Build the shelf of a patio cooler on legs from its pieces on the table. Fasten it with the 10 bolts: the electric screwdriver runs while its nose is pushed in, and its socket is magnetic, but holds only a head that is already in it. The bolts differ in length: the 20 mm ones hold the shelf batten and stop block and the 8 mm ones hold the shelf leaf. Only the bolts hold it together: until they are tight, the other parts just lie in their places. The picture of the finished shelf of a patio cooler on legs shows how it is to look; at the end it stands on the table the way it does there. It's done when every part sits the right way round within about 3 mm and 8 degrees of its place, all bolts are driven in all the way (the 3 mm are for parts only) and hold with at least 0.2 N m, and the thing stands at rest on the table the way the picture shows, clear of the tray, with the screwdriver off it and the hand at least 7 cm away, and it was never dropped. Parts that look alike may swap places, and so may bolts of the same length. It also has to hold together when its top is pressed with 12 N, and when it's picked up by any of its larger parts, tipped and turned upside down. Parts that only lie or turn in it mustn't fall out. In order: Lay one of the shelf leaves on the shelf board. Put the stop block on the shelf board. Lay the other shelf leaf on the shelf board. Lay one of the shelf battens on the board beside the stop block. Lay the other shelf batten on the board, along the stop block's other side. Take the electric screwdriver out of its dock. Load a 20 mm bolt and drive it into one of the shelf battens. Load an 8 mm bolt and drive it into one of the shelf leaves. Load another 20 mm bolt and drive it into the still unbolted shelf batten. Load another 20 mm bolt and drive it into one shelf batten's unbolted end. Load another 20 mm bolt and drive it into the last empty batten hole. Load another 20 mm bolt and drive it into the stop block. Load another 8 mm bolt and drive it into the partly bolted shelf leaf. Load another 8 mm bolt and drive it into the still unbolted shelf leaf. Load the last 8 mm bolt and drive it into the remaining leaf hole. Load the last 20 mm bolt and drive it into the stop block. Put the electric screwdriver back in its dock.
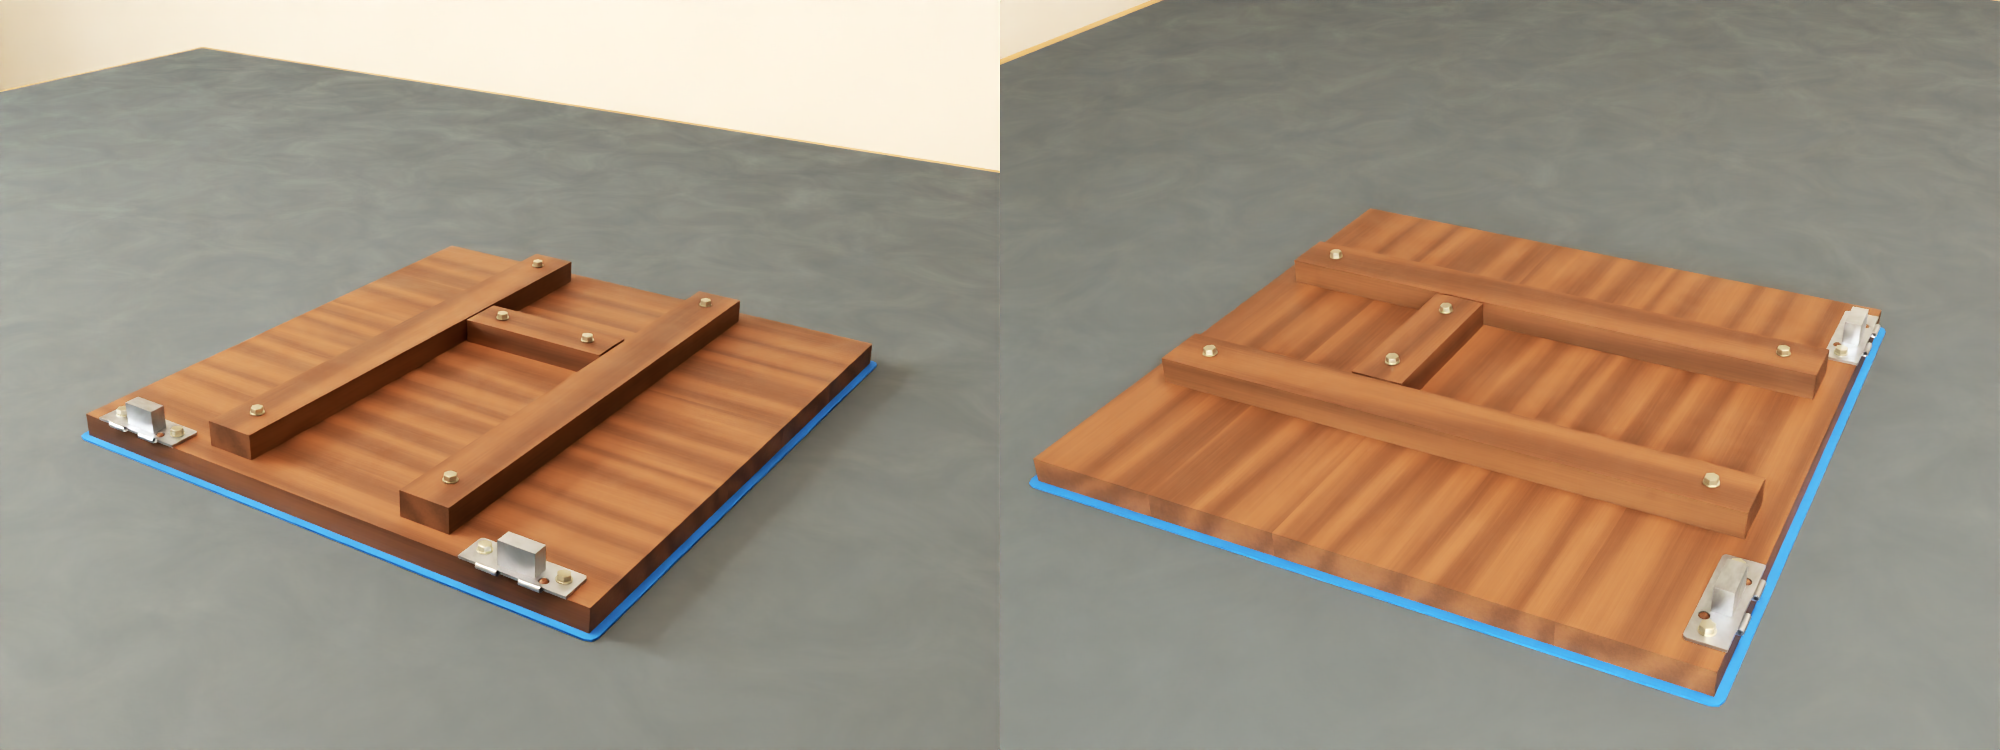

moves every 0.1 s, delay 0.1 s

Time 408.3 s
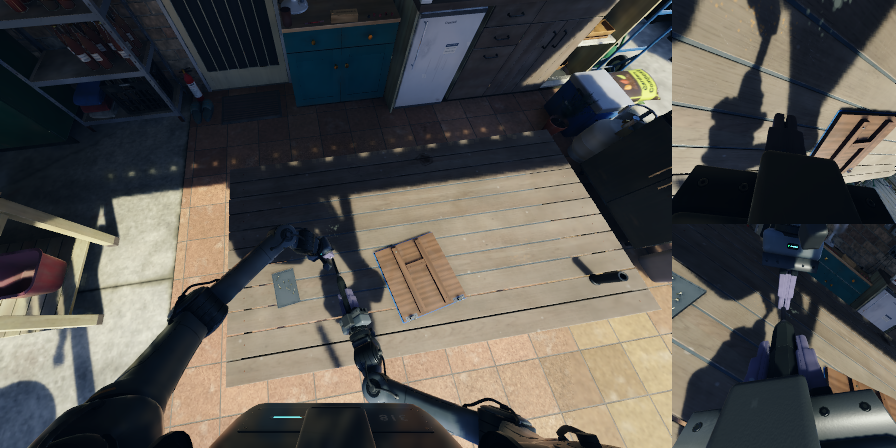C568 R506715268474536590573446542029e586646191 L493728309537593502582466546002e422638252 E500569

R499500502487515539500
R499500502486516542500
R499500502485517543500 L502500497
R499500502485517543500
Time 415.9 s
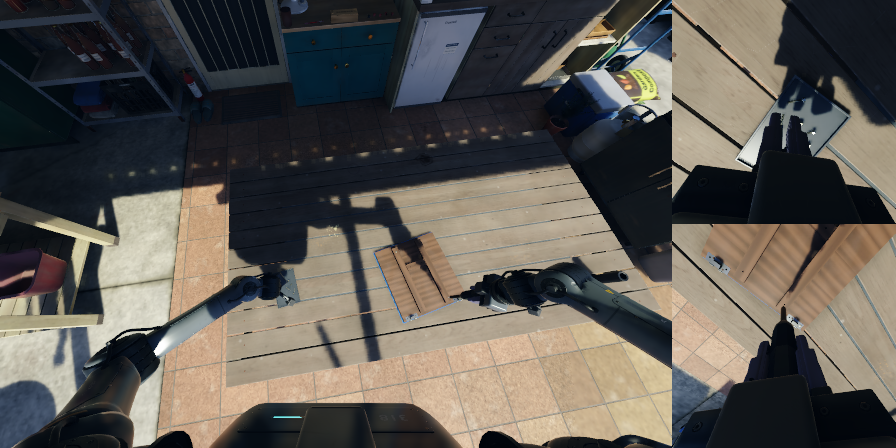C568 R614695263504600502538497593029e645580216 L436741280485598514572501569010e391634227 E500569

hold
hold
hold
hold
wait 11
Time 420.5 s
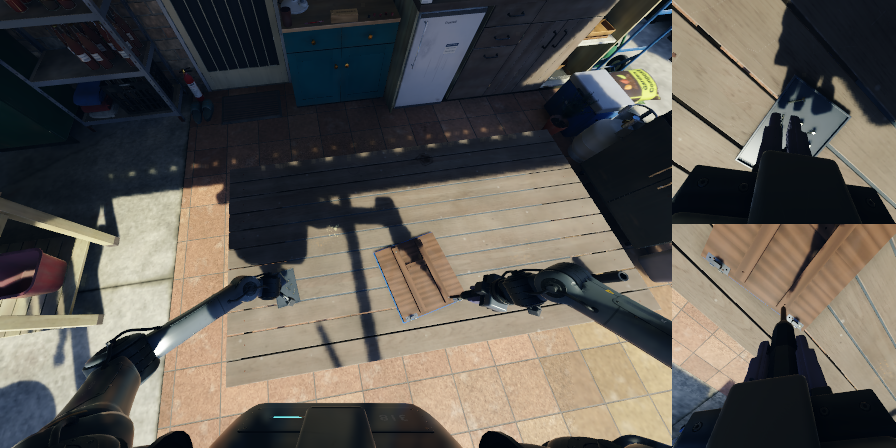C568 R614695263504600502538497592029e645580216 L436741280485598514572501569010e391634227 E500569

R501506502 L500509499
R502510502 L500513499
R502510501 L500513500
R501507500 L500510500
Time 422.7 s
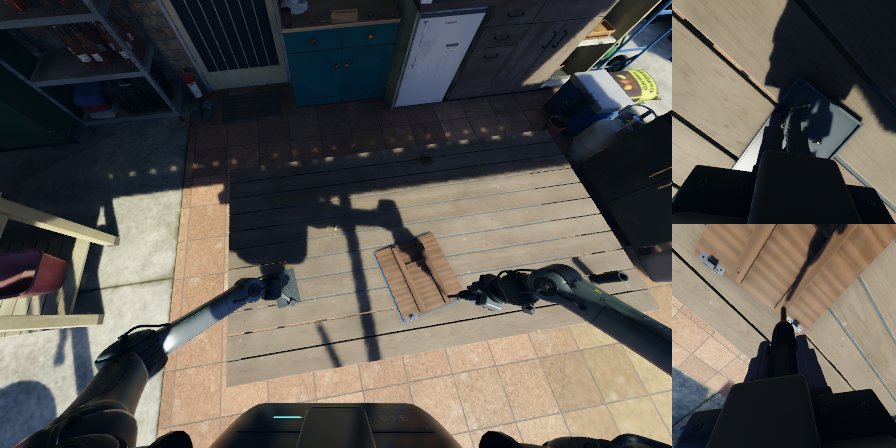C568 R614701264504600502538497592029e644585216 L436748280485598514572502569009e394636229 E500569

hold
L500502500
hold
hold
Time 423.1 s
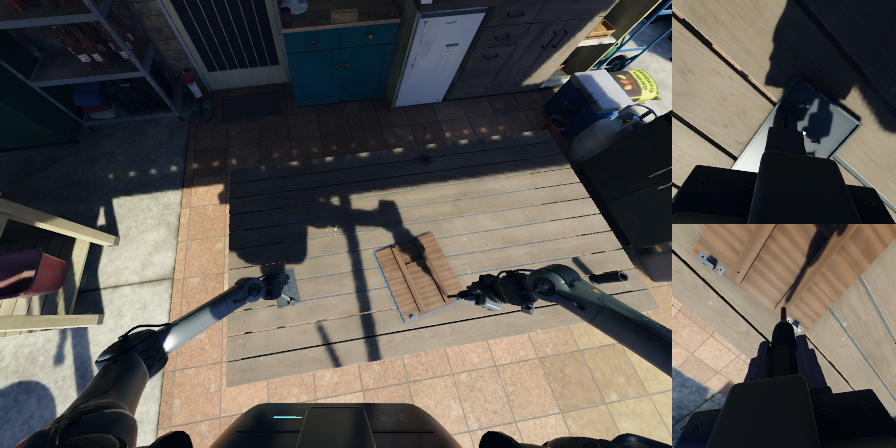C568 R614701264504600502538497592029e644585216 L436748280485598514572501569002e394636229 E500569

hold
hold
hold
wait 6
R501502500
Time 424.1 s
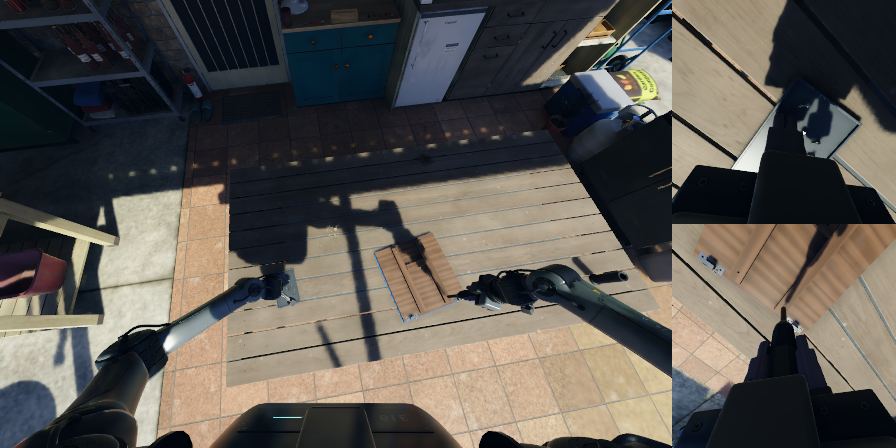C568 R614701264504600502538497592029e644585216 L436748280485598514572501569002e394636229 E500569

R501509500
R500512500
R500510500
R500508500
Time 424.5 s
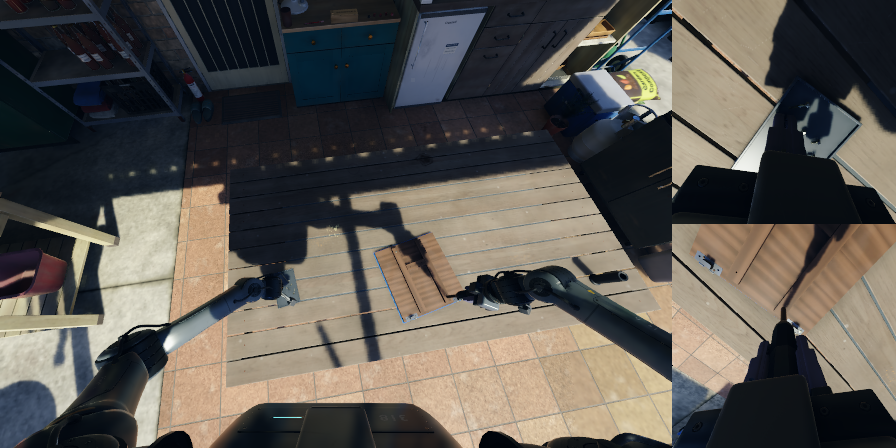C568 R614704264504600502538497592029e643588216 L436748280485598514572501569002e394636229 E500569

R500505499
R500504500500500500500
hold
hold
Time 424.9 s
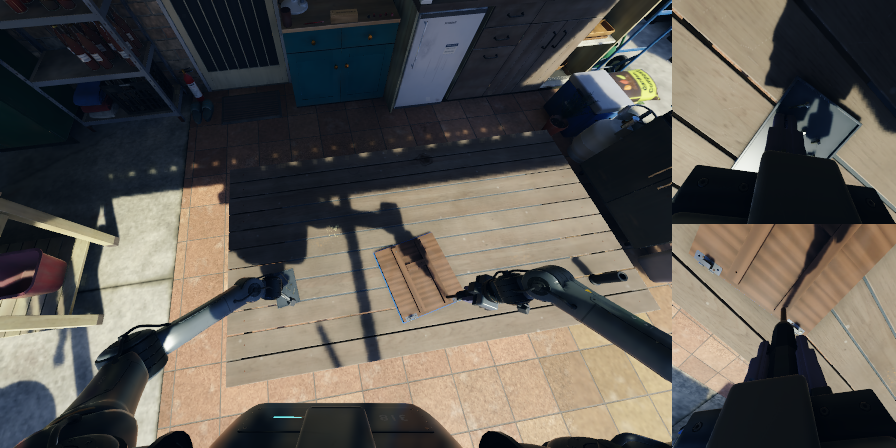C568 R614705264504600501538498593029e643589216 L436748280485598514572502569002e394636229 E500569

hold
hold
R500504499
hold
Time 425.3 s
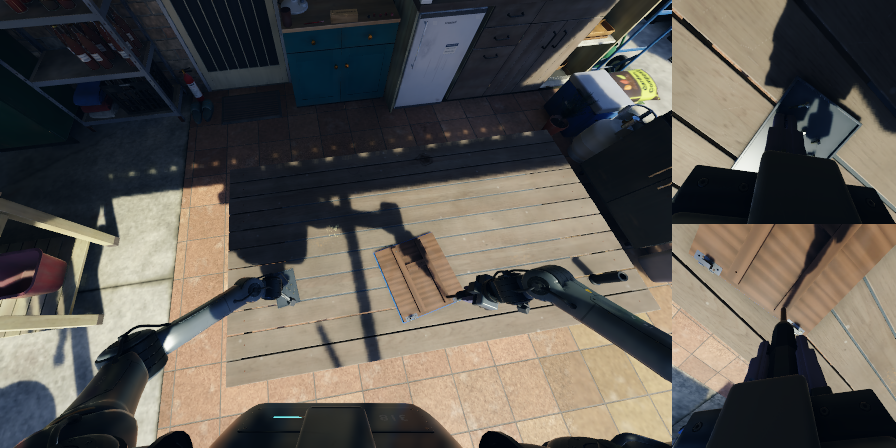C568 R615705264504600501538498593029e643589216 L436748280485598514572502569002e394636229 E500569

R500504499
hold
hold
R500504499
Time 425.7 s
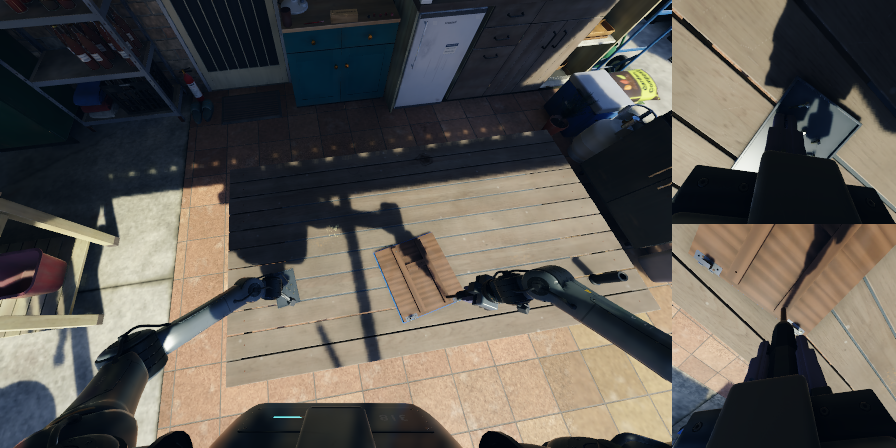C568 R615705264503600501538498593029e643589216 L436748280485598514572502569002e394636229 E500569

hold
hold
hold
hold
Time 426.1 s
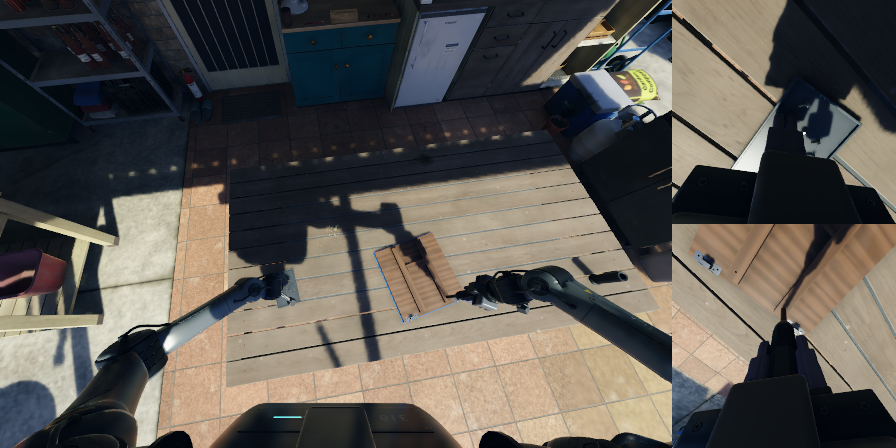C568 R615705264503600501538498593029e643589216 L436748280485598514572501569002e394636229 E500569

R500504500
hold
hold
R500504499
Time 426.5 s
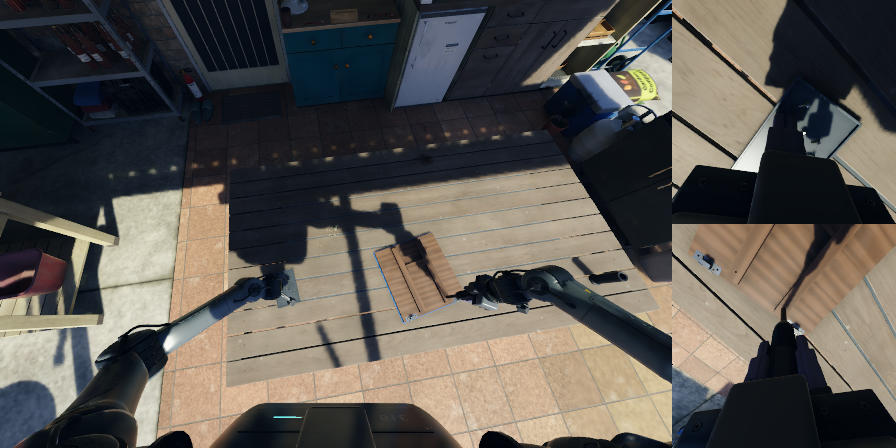C568 R615706264503600501538498593029e643589216 L436748280485598514572501569002e394636229 E500569

hold
hold
R500504499
hold
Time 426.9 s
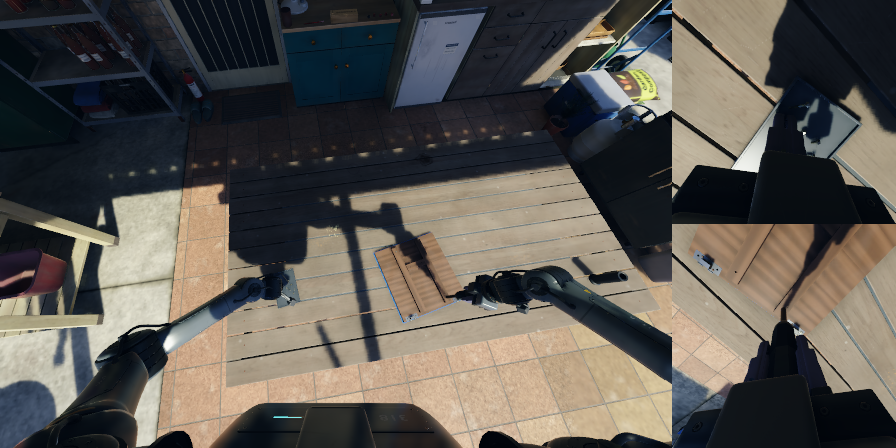C568 R615706264503600501538498593029e643589216 L436748280485598514572501569002e394636229 E500569

hold
R500504500
hold
R500504499
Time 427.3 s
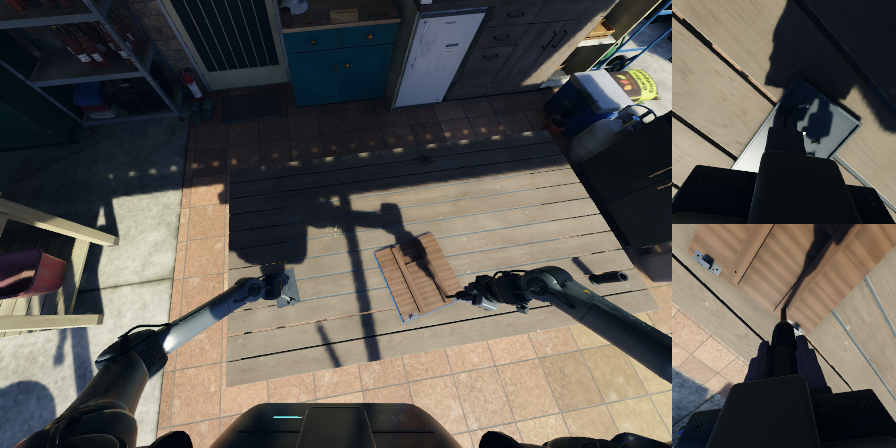C568 R615706264503600501538498593029e643589216 L436748280485598514572501569002e394636229 E500569

hold
R500504499
hold
hold
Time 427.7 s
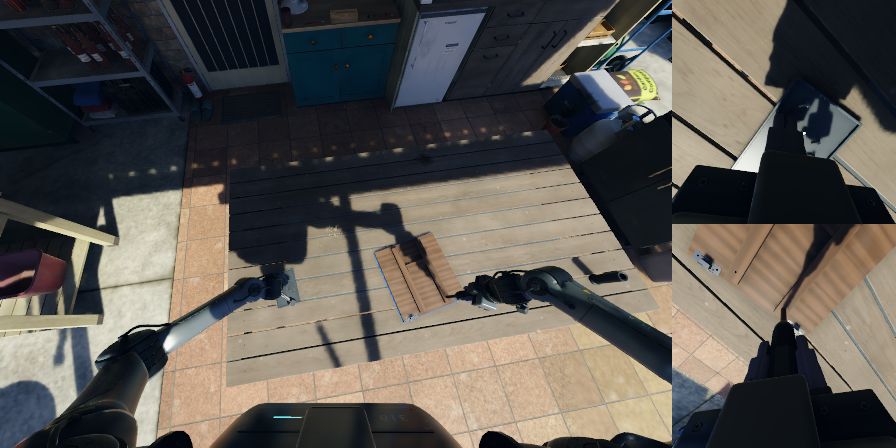C568 R615706264503600501538498593029e643589216 L436748280485598514572501569002e394636229 E500569

R500504500
hold
R500504499
hold
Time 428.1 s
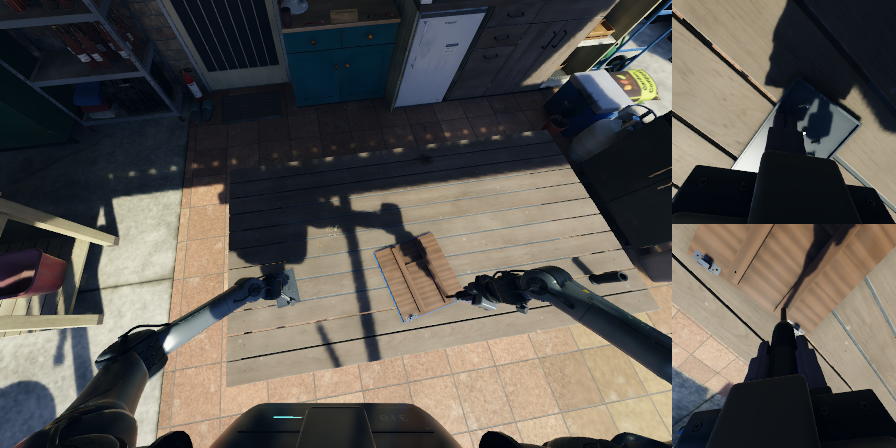C568 R615706264503600501538498593029e643589216 L436748280485598514572501569002e394636229 E500569

R500504499
hold
hold
hold
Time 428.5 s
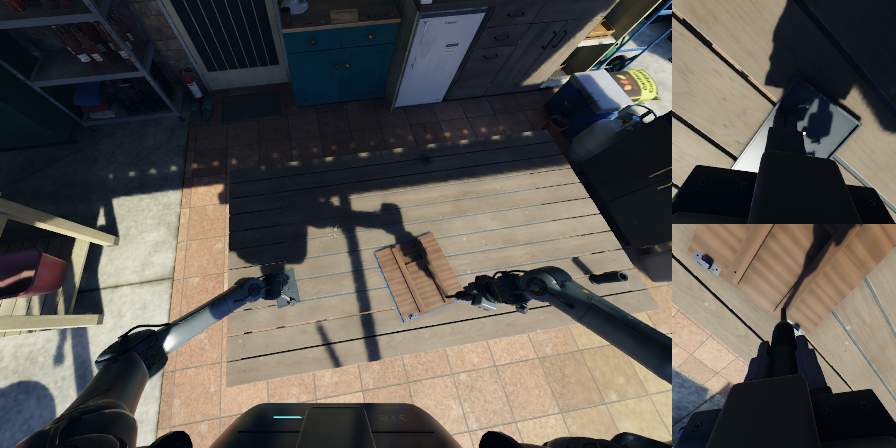C568 R615706264503600501538498593029e643589216 L436748280485598514572501569002e394636229 E500569

hold
hold
R500504500
hold
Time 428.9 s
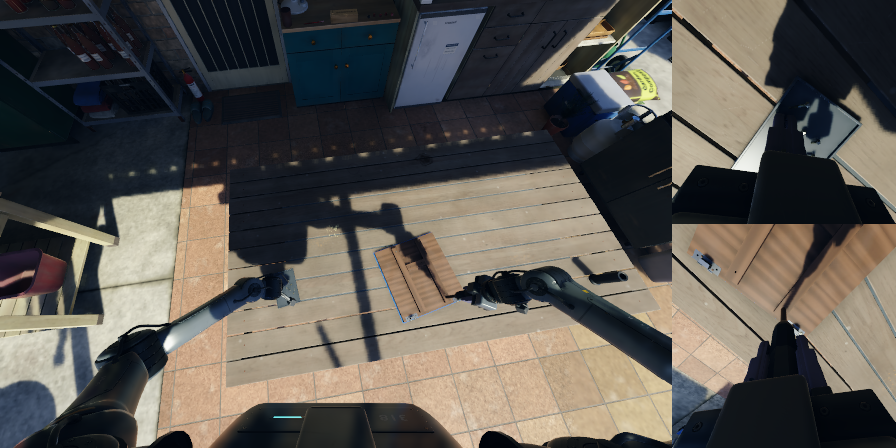C568 R615706264503600501537498593029e643589216 L436748280485598514572501569002e394636229 E500569

hold
hold
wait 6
Re498508495
hold
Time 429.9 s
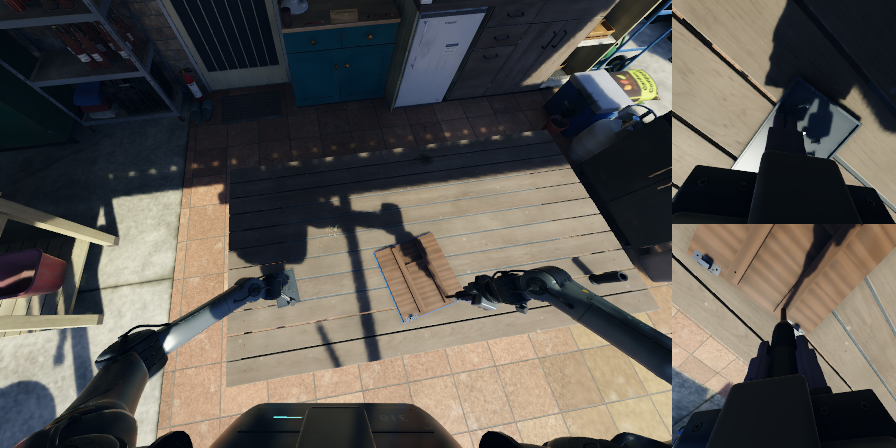C568 R615706264503600501537498593029e643591216 L436748280485598514572501569002e394636229 E500569

R500504499
hold
hold
hold
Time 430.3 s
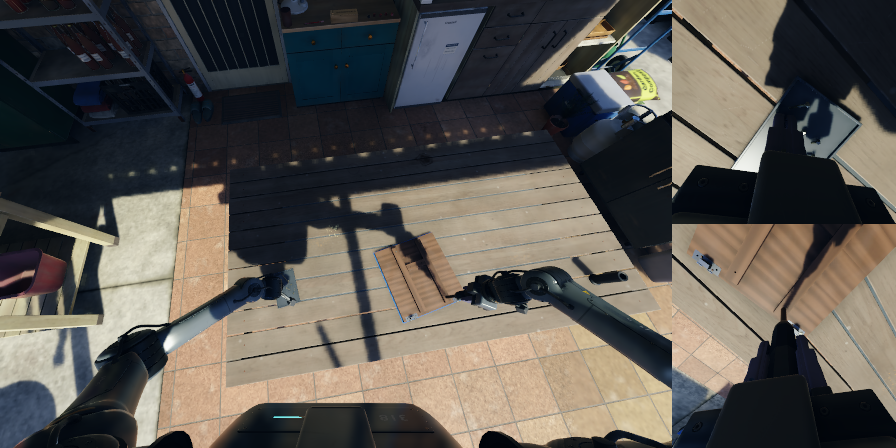C568 R615706264503600501538498593029e643591215 L436748280485598514572502569002e394636229 E500569

hold
hold
hold
hold
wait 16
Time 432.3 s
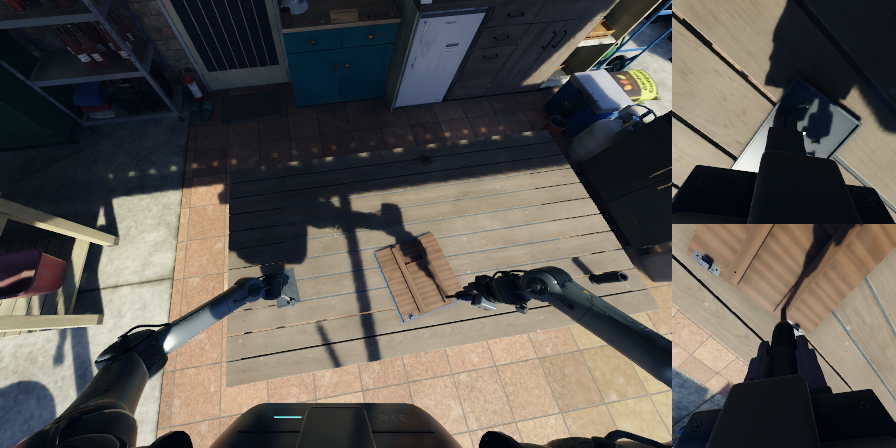C568 R615706264503600501538498593029e643591215 L436748280485598514572502569002e394636229 E500569

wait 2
R500498499 L500496500
R500488499 L501487500
R492480500503500501500 L508480504500501498500
R481475500506500502500 L518479512500503496500
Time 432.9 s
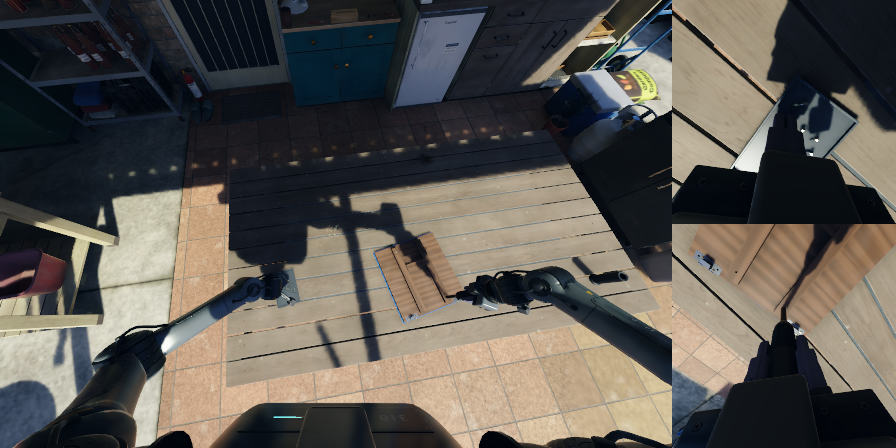C568 R614703264504600502538497593029e644586215 L437744280485598514572501569002e392635228 E500569

R468479498509501504500 L528482519500505493500
R457487498512501506500 L535487522500506491500e510503513
R452494498514501506500 L538491522500506490500
R451496500515501507500 L541491524500506489500
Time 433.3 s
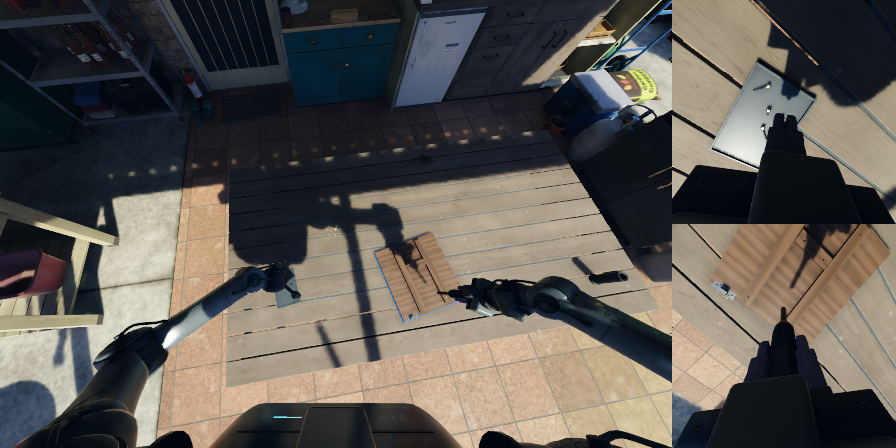C568 R598696263497598518539485591029e646579213 L450737289498599515577492563002e396636233 E500569

R452497499515501507500 L542490525500506490500
R452499500515501506500 L540490525500506490500e521502521
R452501500514501506500 L538491524499506490500
R453502501514501506500 L536492523499506491500
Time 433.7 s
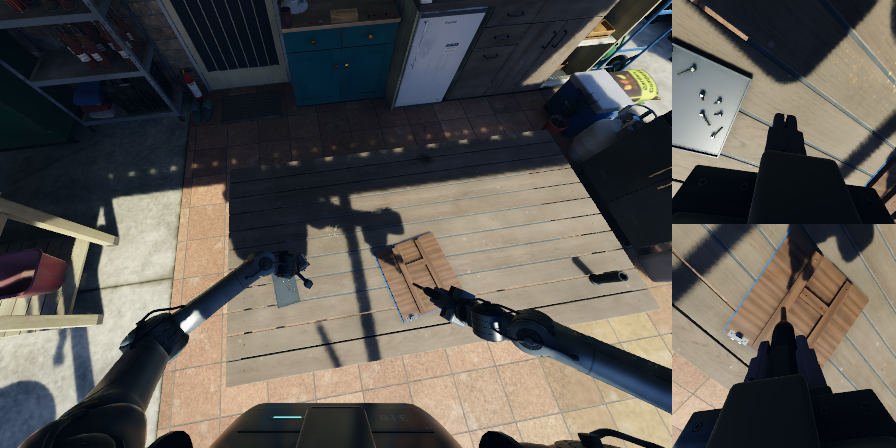C568 R580696263490592537543470585028e645584210 L466733298512598514580482557002e403637239 E500569

R456503500514501506500 L536493522499506491500
R456505499514501506500 L536493521499506491500
R454507499514501505500 L533494519499505492500
R504499500499500500500 L497501498500499501500
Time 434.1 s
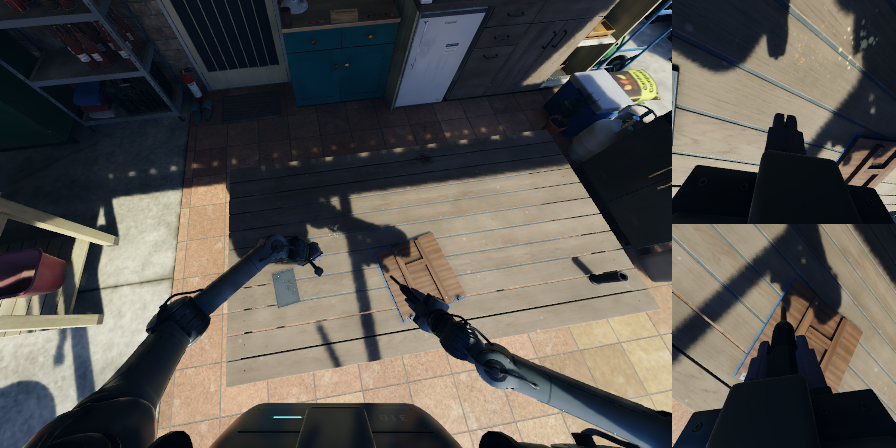C568 R557698263482580558548456576029e635608198 L484730310529595510582470549002e417638250 E500569

hold
L495502496
hold
hold
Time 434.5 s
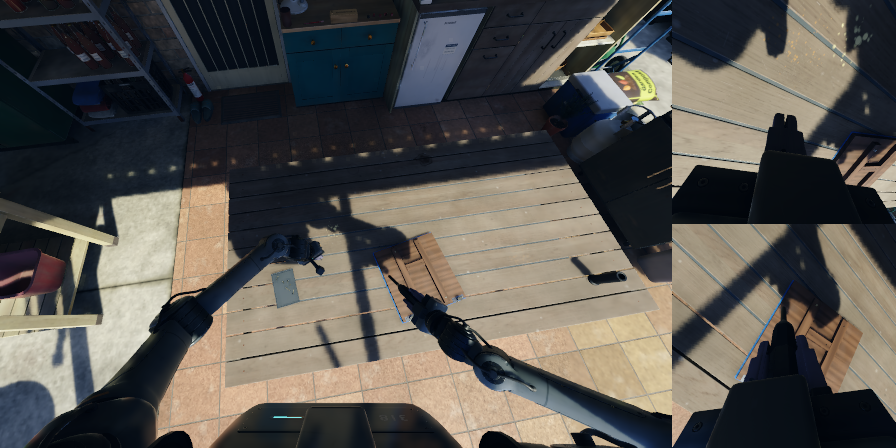C568 R561698263483582554548459577029e639601201 L481731308526596511582472550002e413638247 E500569

hold
hold
R499499500 L500500500
R492501500503500500500 L506498503500501498500
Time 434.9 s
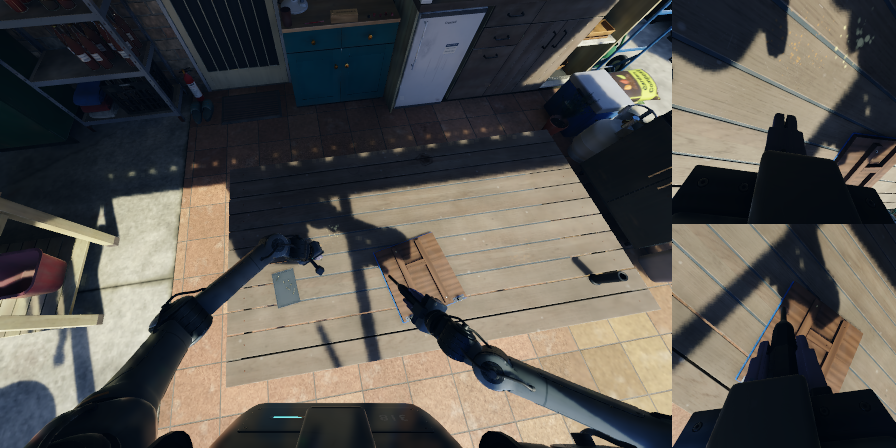C568 R561698263483582554548458577029e639601201 L481731308526596511582472550002e413638247 E500569

R483504499506500502500 L514496507500503496500
R471508498509501504500 L519495511499504495500
R462510499512501504500 L522496512499504495500
R455512499513501504500 L518500509499503496500
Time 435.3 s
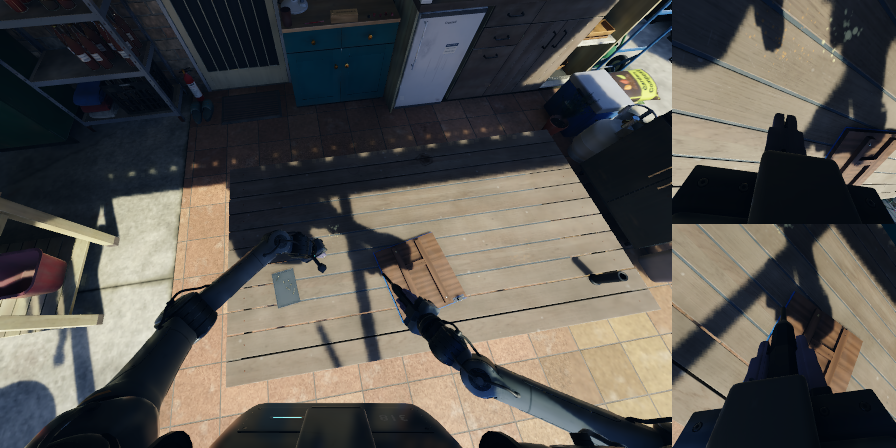C568 R551701263481575563550452572029e630615194 L488729312533594509582467547002e419638251 E500569

R454512499514501505500 L511506505
R453512498515501505500 L505507502
R453512497515501505500
R454512498515501505500 L500500500
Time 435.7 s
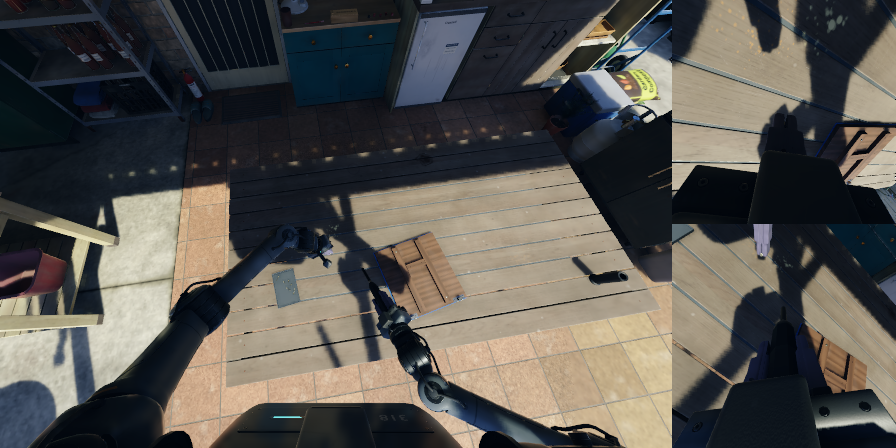C568 R531707263477558578555441560029e610632185 L492731313535593507582466546002e423638253 E500569

R456511501515501505500
R460511505513500505500e457523503
R465512509510500504500
R477510512506500502500
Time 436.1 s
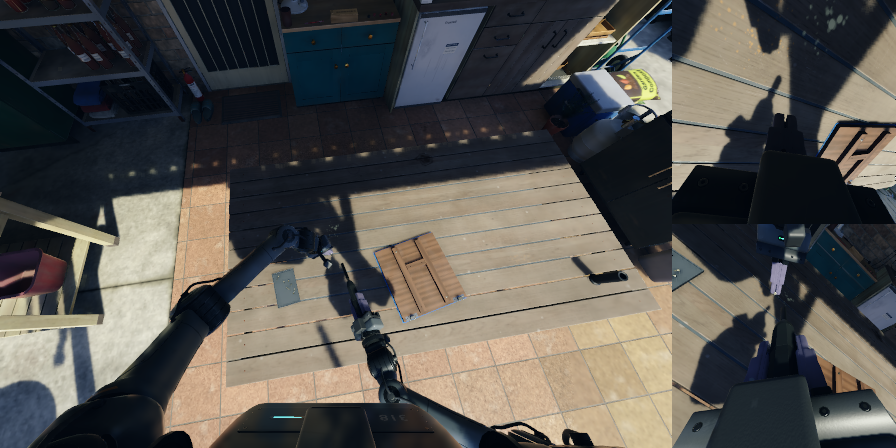C568 R512713264474539589560434546029e590643185 L492731313535593507582466546002e423638253 E500569

R488507513
R496504509
hold
L500500500
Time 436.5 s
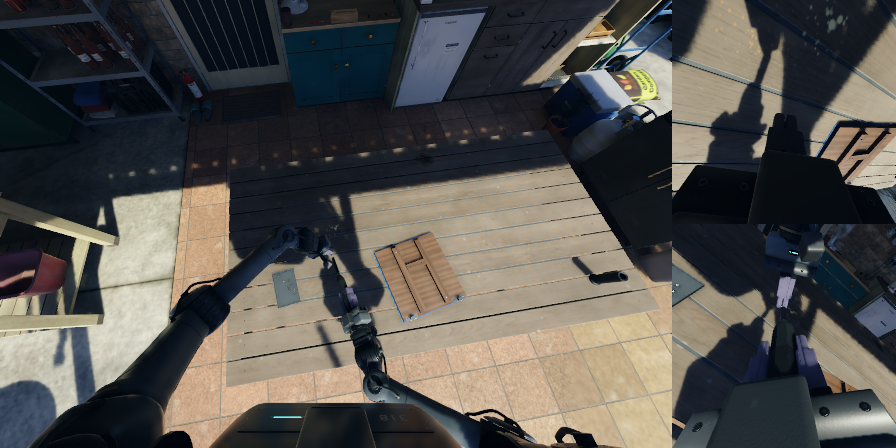C568 R507715269474536590560433544029e585645187 L492731314535593507582466546002e423638253 E500569

hold
hold
hold
hold
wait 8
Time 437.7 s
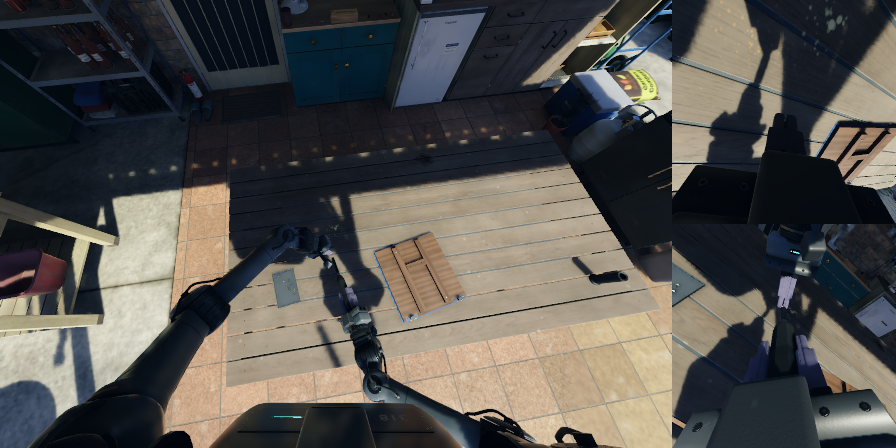C568 R507716269474536590560433544029e585645187 L492731314535593507582466546002e423638253 E500569

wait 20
L501496496
L502493492
R500499500 L502495492
L501497495
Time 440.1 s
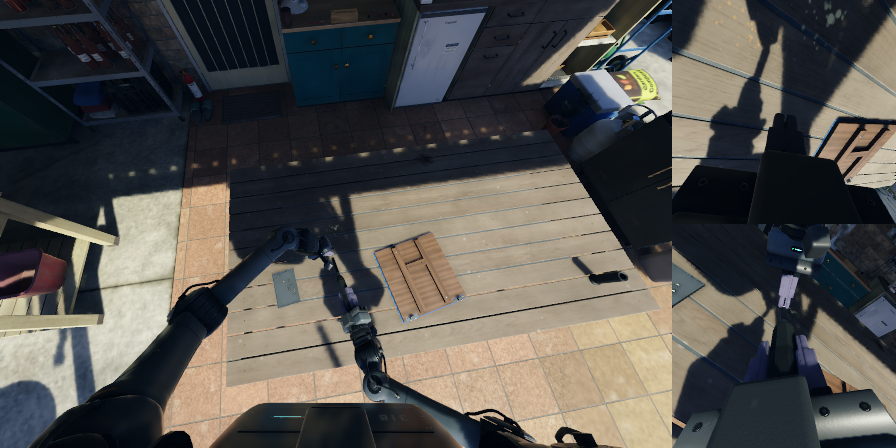C568 R507715269474536590560434544029e586645187 L493729311535593508582466546002e421638251 E500569

L502497498
hold
hold
hold
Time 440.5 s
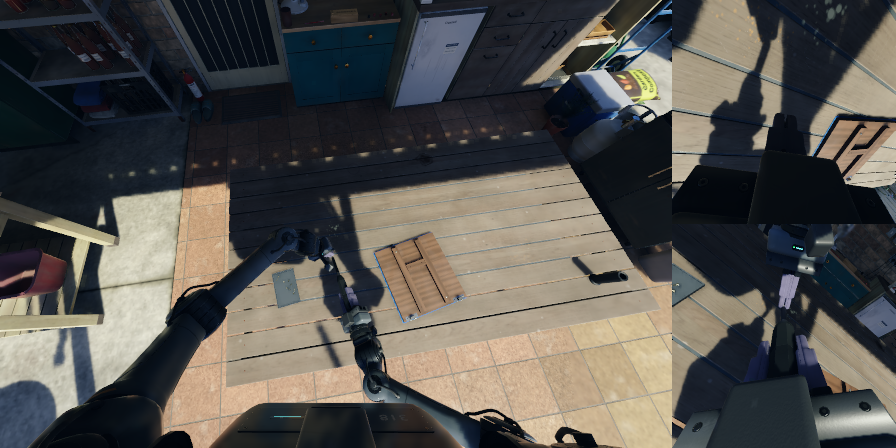C568 R507715269474536590560433544029e586645187 L493728310535593507582466546002e421638251 E500569

L500500500
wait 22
L500500499
hold
L501500498
L501499498
L501499497
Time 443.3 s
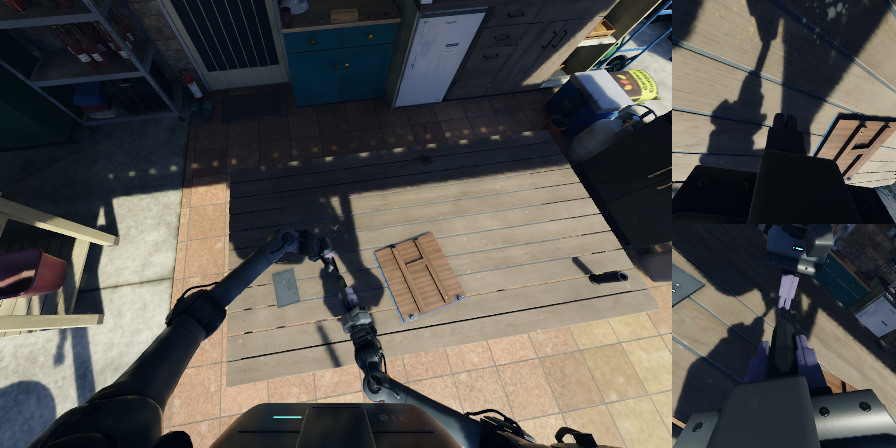C568 R507715269474536590560433544029e585645187 L493728310535593508582466546002e421639250 E500569

L501499496
L502499495e497499501
hold
R500500503500501501500
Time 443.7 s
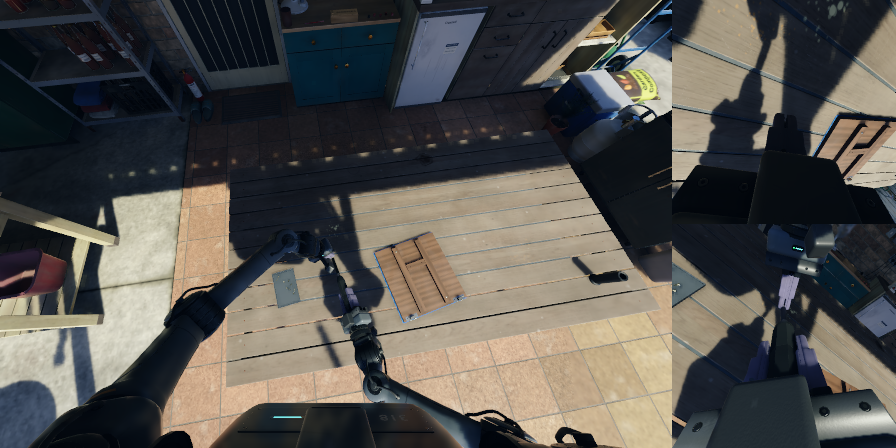C568 R507715268474536590560433544029e586645187 L494728309535593508582466546002e420638250 E500569

R499500503497504510500 L501499498499501499500
R499500503493508521500
R499500503490513532500
R499500503487516539500
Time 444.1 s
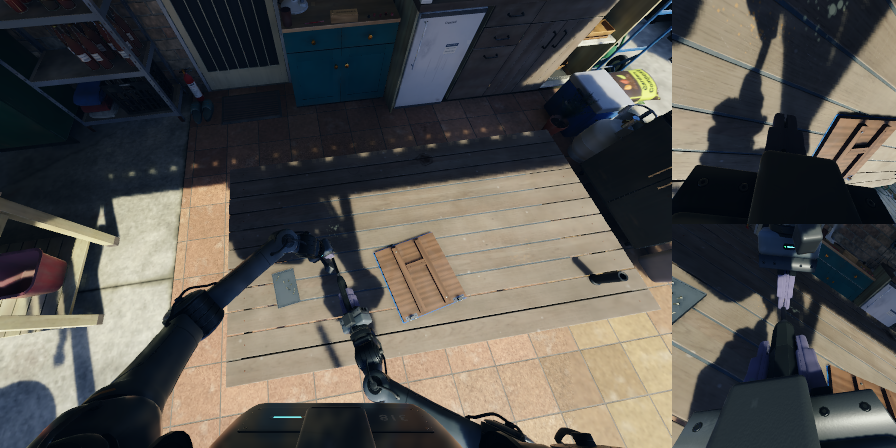C568 R507715268474537589577452542029e584644184 L493728309535593508582465546002e420638250 E500569

R499499502486516542500
R500499501486516543500
R500499501486517543500e492497488
R499499501485517542500
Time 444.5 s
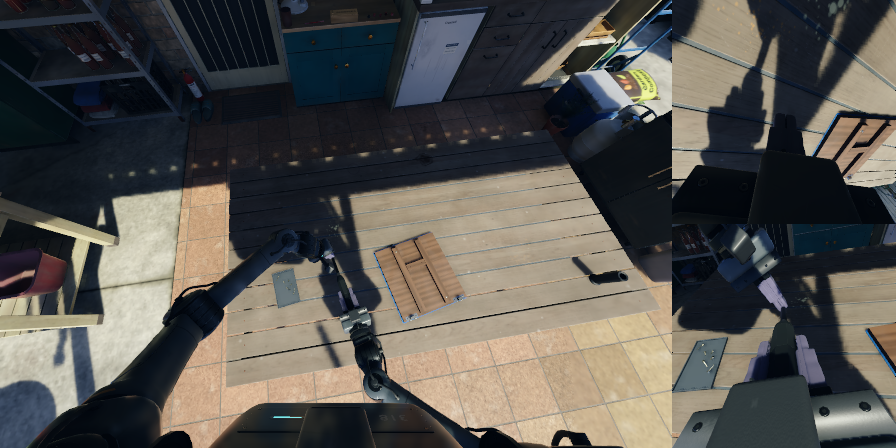C568 R506714269472539588596517523029e580643178 L494728309535593508582465546000e420638250 E500569

R499499501487514537500
R500499500491512530500
R500499500495507518500
R499499501498502507500 L499500500
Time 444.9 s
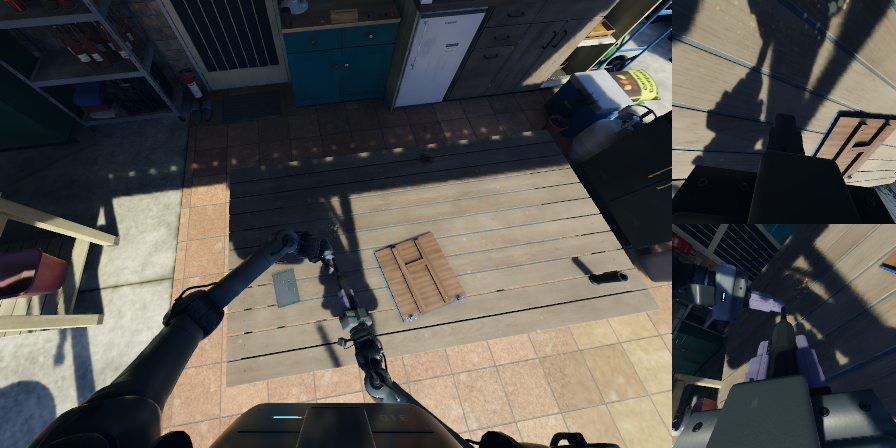C568 R506712269470540587579561499029e578642174 L494728309535593507582465546000e420638250 E500569

hold
R499499501501500500500
hold
hold
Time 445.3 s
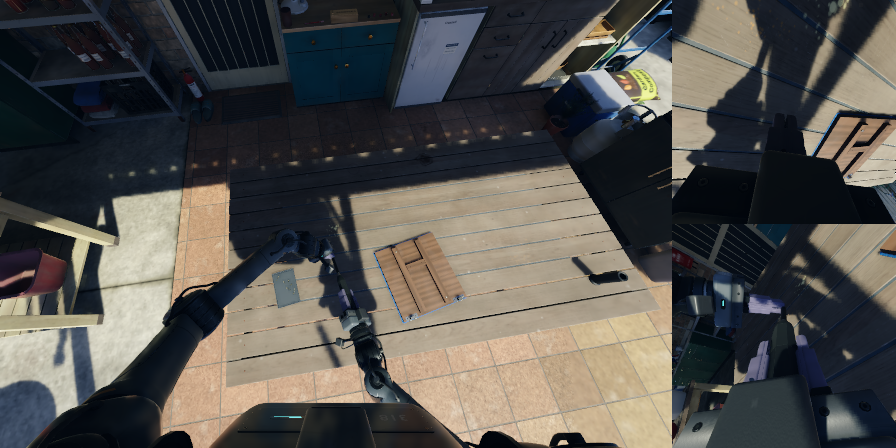C568 R506712269470540587575566496029e577642173 L494728309535593507582465545002e420638250 E500569

hold
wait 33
L501501500500500500515
L501501500500500500508
hold
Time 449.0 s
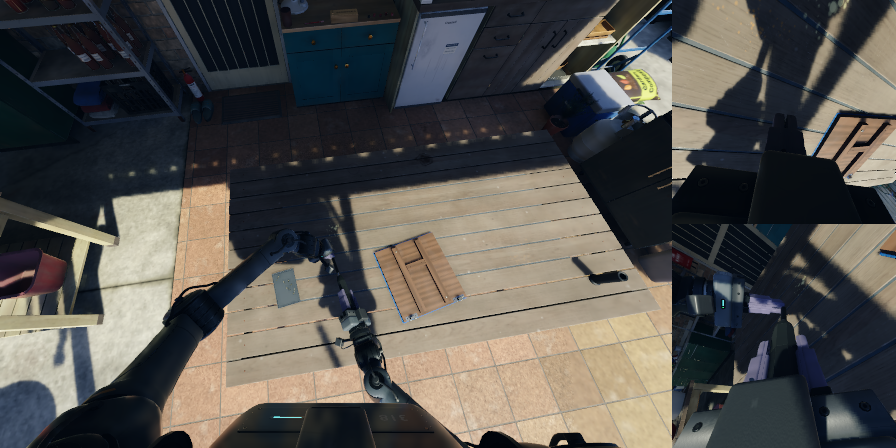C568 R506712269470540587576565496029e577642173 L494728309535593507582465546002e420638250 E500569

hold
R501500500
hold
hold
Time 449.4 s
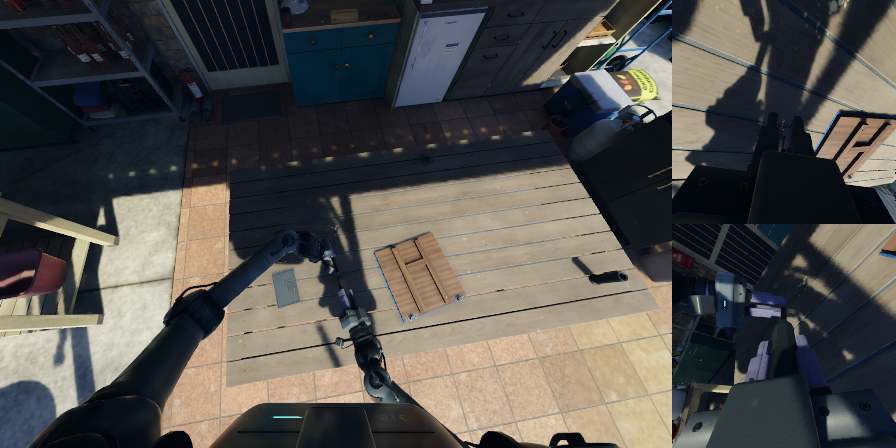C568 R506712270470539587575566496029e577642173 L494728309535593507582465545010e420638250 E500569

hold
R502498497 L498497500500501500500
R506494487500499500500 L494491498500504500500
R513491482497494499500 L490489497501510501500
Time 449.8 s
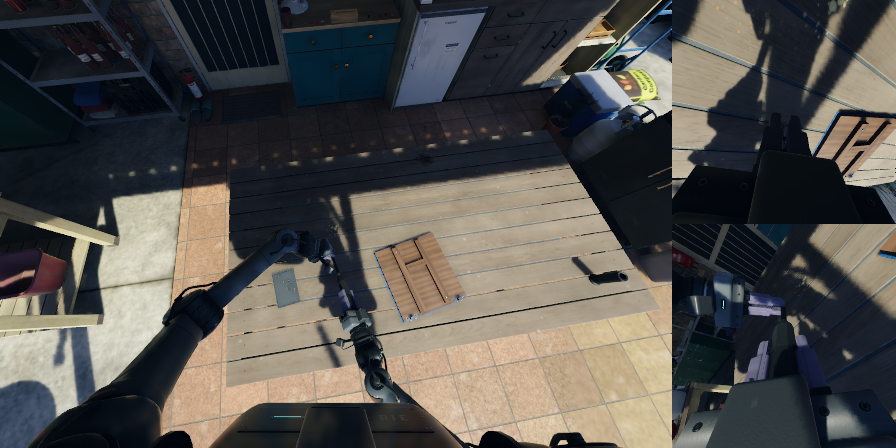C568 R507711267469540587575566497029e579641171 L493726308536593506583465543010e418638250 E500569

R525490486491485496500 L488495494501520502500
R535488493486478493500 L488502493501528503500
R540487496485474490500 L486503494502531503500
R540486495486473488500 L483504493502532503500
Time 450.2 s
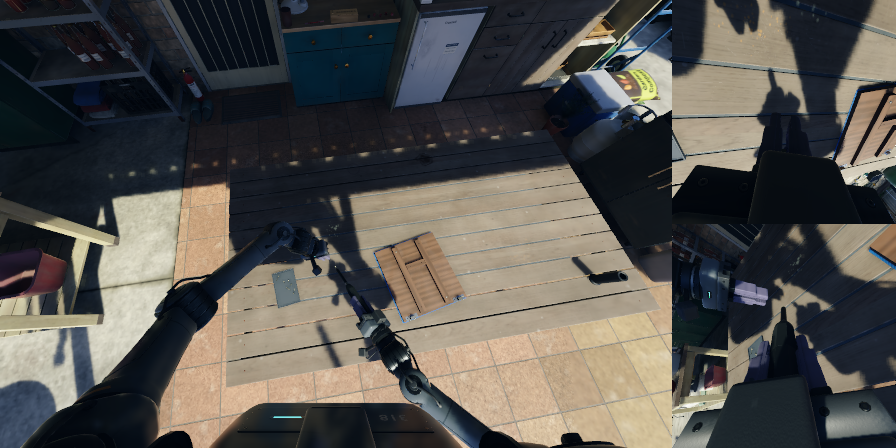C568 R520706262451559565581558508029e609630178 L488725306532594496594468508010e417634256 E500569

R542486495487473487500 L481504493502532504500
R543487494487473485500 L484503493503532503500
R545487494489473483500 L484503493503533502500
R546487494491473483500 L482504493503533502500
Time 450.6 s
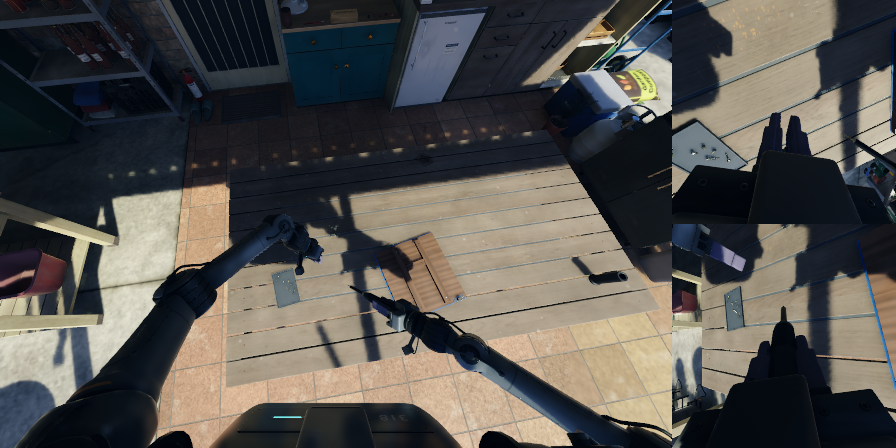C568 R539701258448580529584542533029e633612198 L481727303524596486587473460010e418629263 E500569

R546486494492473482500 L483503493503532501500
R548486496494473480500 L483503493504532501500
R548486497497473480500 L482503494504532501500
R549485498498473480500 L483503495504532500500e497490509
